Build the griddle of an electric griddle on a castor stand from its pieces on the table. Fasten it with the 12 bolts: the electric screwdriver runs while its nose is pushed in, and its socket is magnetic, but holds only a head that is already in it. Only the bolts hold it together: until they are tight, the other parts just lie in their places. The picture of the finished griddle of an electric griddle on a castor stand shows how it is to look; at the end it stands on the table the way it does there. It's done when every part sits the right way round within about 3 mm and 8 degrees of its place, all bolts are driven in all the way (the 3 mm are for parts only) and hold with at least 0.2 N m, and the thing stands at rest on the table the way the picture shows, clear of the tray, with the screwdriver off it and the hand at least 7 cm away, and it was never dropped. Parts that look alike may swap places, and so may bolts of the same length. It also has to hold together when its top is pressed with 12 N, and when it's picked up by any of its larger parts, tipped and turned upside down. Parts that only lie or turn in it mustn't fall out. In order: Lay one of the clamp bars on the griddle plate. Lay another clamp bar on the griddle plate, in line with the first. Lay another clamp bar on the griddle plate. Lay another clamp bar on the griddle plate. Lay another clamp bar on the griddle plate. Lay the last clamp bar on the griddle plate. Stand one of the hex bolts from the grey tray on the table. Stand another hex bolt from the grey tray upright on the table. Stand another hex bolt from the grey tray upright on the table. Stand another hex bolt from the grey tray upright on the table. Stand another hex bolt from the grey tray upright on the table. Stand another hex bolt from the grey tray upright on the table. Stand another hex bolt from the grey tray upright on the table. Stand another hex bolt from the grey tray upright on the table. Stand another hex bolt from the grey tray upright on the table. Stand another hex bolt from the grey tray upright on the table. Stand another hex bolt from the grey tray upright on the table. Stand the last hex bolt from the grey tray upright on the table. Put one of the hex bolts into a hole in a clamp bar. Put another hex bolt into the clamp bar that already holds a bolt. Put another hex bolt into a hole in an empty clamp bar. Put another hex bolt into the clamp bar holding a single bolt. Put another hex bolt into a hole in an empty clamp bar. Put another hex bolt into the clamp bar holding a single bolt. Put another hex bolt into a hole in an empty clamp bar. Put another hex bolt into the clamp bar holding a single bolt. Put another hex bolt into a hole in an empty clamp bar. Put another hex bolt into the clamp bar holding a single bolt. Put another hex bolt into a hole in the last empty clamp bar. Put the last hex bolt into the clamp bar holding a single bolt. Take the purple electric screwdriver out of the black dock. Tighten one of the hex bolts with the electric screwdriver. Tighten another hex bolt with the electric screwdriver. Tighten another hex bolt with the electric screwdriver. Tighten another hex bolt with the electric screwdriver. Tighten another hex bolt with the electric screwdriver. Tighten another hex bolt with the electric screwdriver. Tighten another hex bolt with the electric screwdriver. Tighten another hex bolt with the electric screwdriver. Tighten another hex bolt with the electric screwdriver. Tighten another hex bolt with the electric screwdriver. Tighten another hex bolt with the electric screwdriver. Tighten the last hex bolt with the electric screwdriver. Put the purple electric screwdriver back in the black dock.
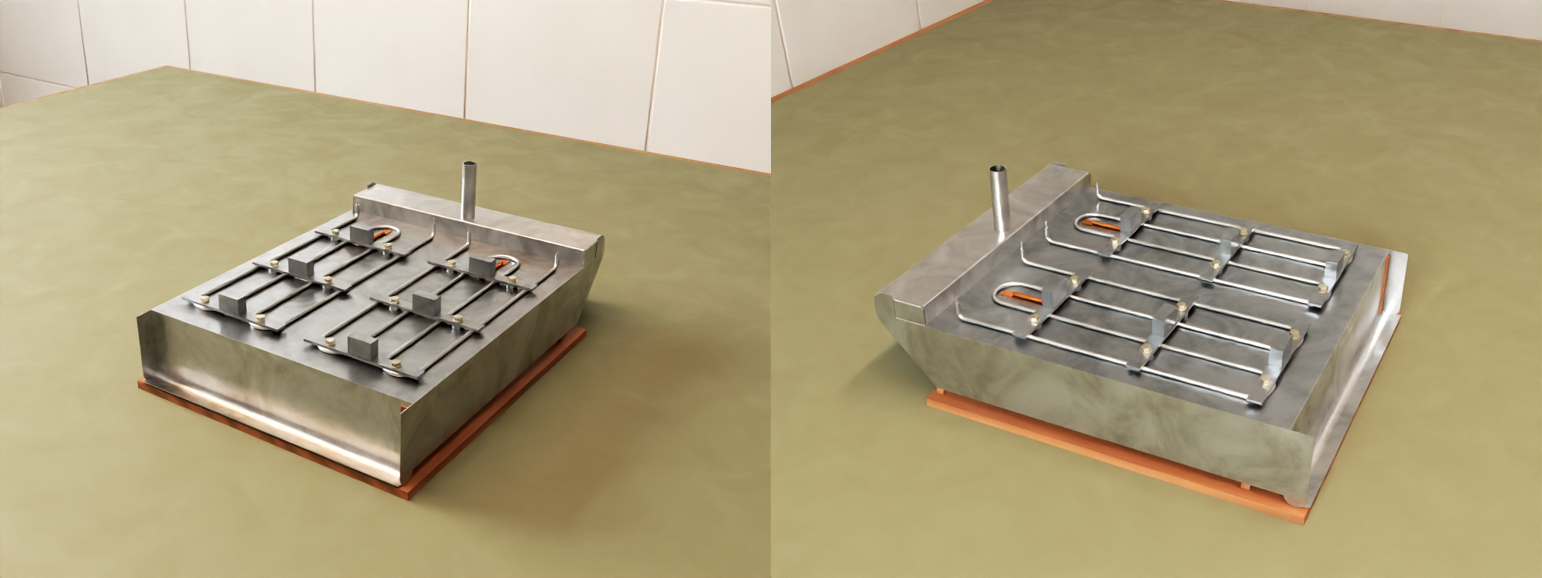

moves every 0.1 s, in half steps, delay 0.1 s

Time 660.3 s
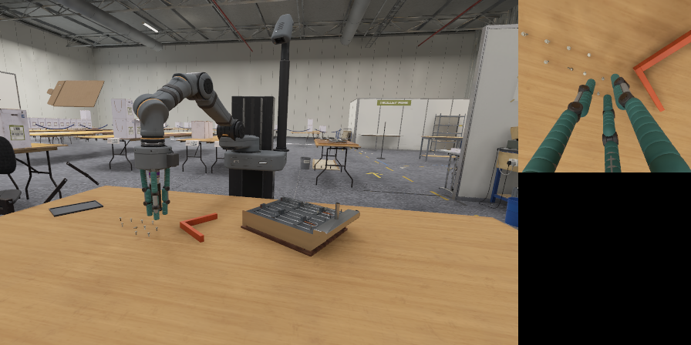C511 R424568428500600500566500575034e444470478

hold
hold
hold
hold
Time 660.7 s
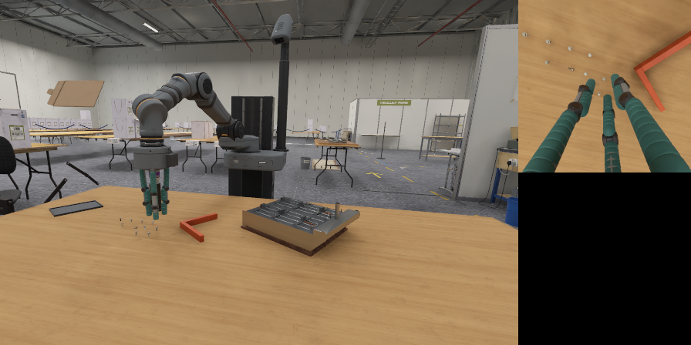C511 R424568428500600500566500575034e444470478

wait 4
R500506500
R500512500
R500518500
R500522497
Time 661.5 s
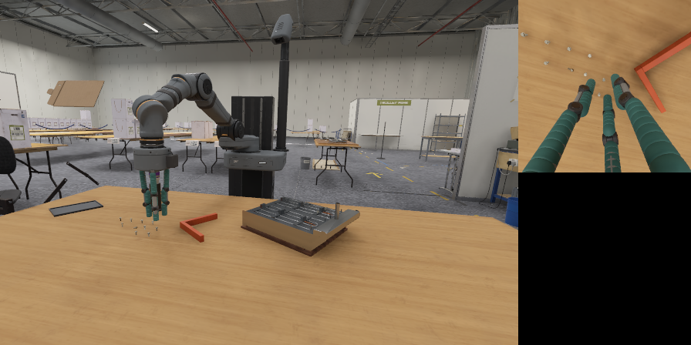C511 R424570428500600500566500575034e444471477

R501518498
R500510500
R500504500
hold
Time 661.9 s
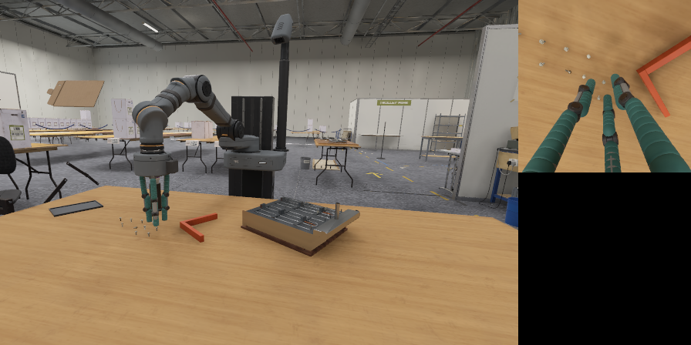C511 R424573428500600500566499575034e444473476

hold
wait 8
R500500500500500500481
R500504500
R498508499498500499500
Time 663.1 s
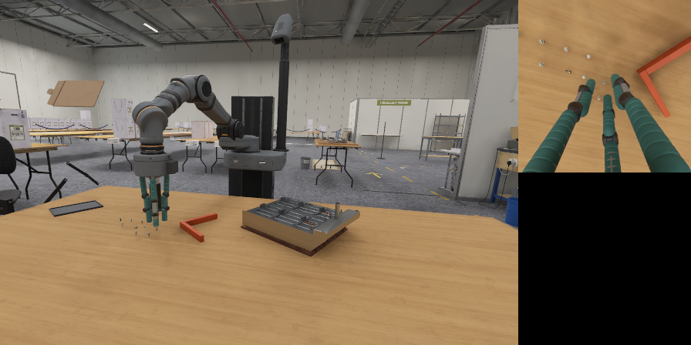C511 R424573427500600500566500575032e444473476

R498512499500500497500
R497514500
R498516499
R501516498
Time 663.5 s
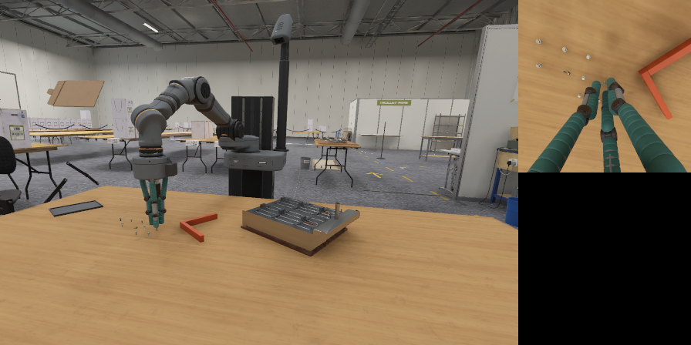C511 R424575427502600500566499575015e443474476

R500514500
R500510500
hold
R500502500
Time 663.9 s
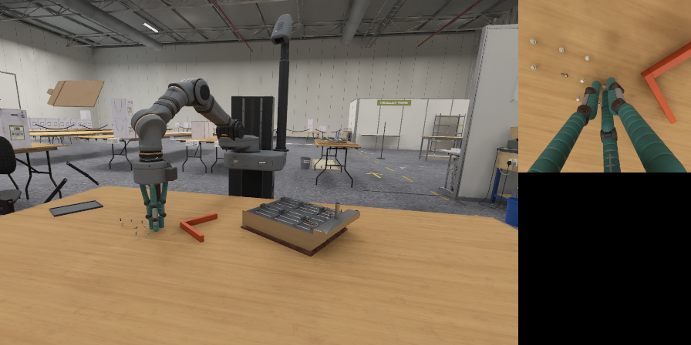C511 R424579427502600500566499575015e443476475

hold
R500500500
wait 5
R500500500500500500485
hold
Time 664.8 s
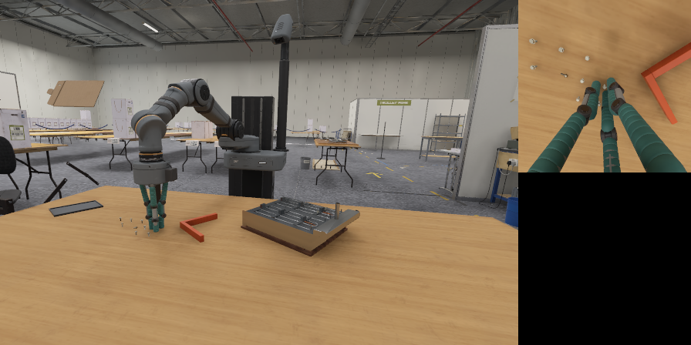C511 R424579427502600500566499575013e443476475

hold
hold
hold
hold
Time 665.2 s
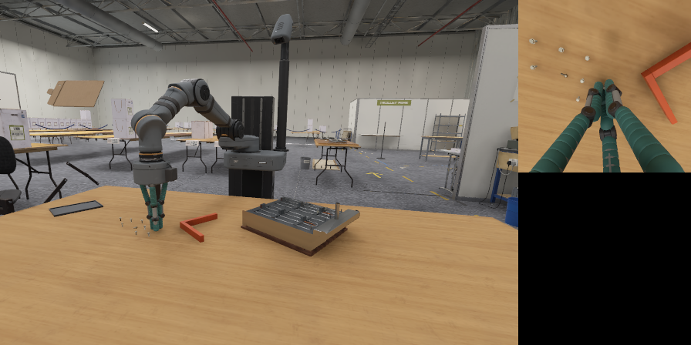C511 R424579427502600500566499575006e443476475

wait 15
R500498500
R500494500
R500486500
R500478500
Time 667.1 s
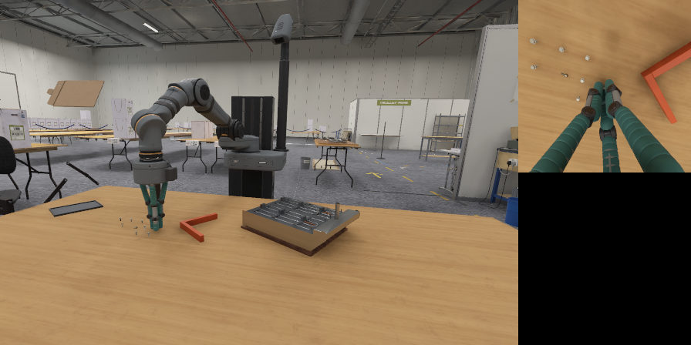C511 R424578427502600500566499575006e443475475

R500470500
R500460500
R502450501
R504438501
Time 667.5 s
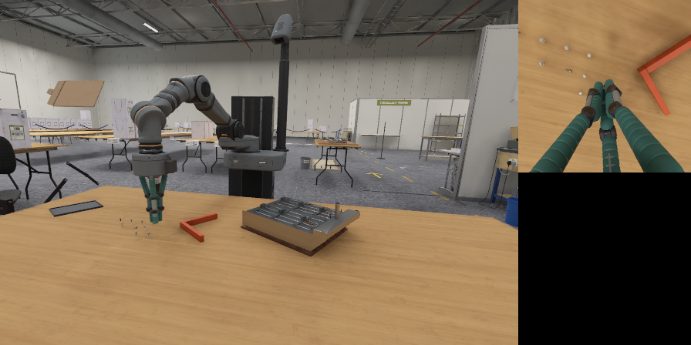C511 R424570427501600500566499575006e444471477

R513436500
R530446500
R548460499
R568476496
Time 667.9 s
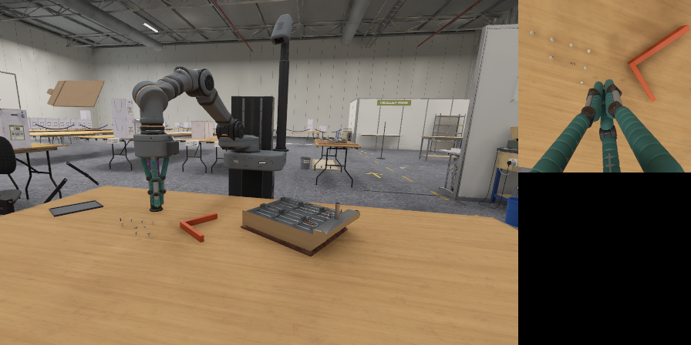C511 R427558427502600499566499575006e446466480

R585490494
R595498494
R599500494
R602502494
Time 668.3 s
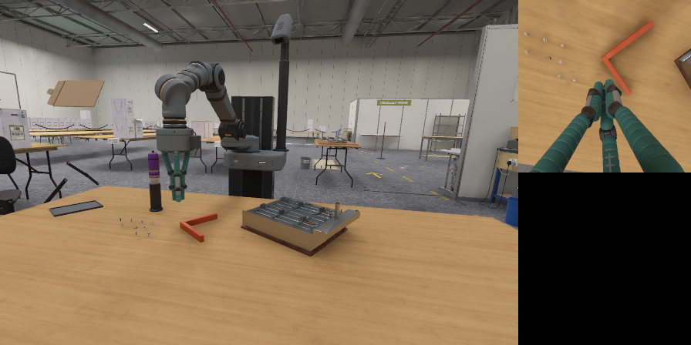C511 R445555426501600500566499575006e457462480

R603500492
R602502494
R602502494
R602500494
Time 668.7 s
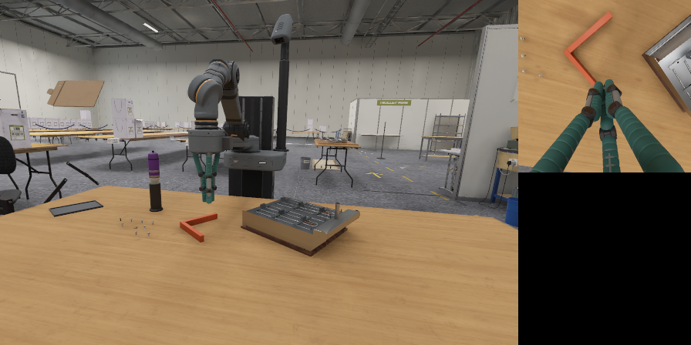C511 R470555424501600500566499575006e474460479

R602498494
R602498494
R602500494
R602500494
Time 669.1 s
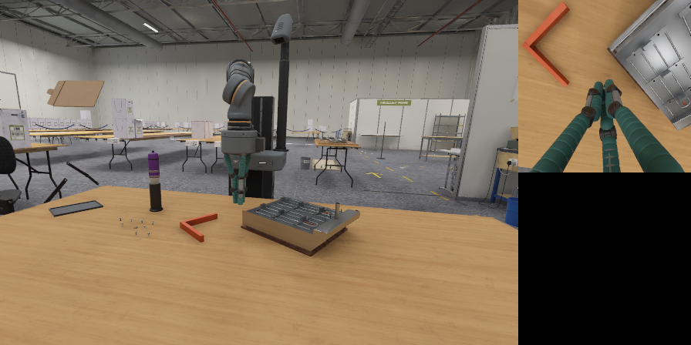C511 R493555423501600500566499575006e488461478

R603498492
R603498492
R600500493
R598502493499500502500
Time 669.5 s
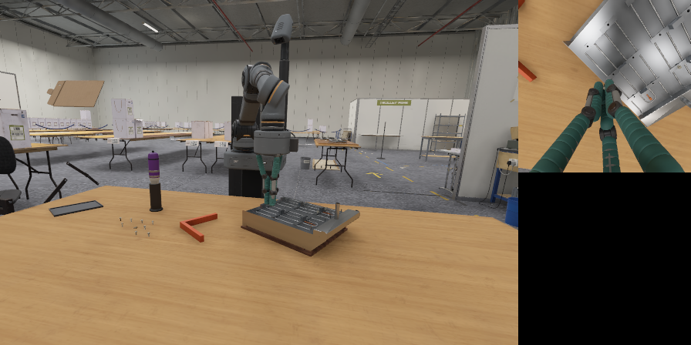C511 R513555422501600501566499575006e498464476

R590502493
R575500494
R556502495
R534508498
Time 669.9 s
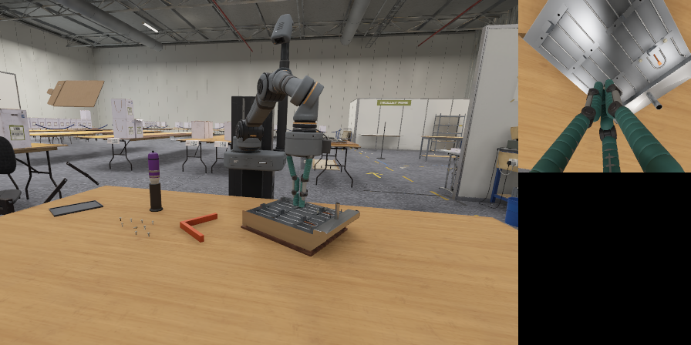C511 R534555420500600500566500575006e513472474

R518516499
R508520499
R503522500
R500516500
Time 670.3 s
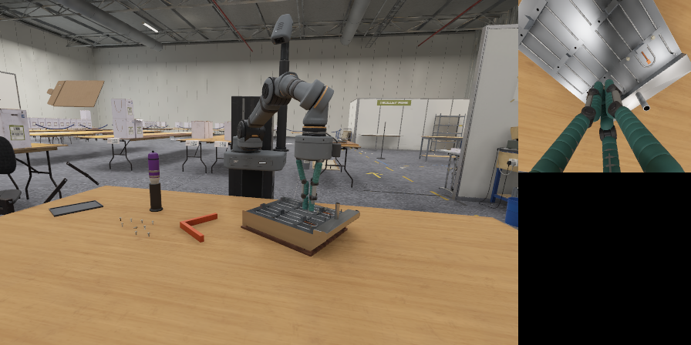C511 R538559420500600500566500575006e515474473

R500508500
hold
hold
hold
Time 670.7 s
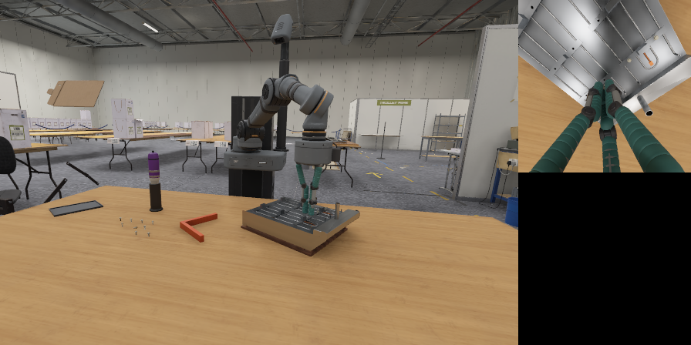C511 R538560420500600500566500575006e515474473

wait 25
R500502503
R499502504
R498500506
R497502508
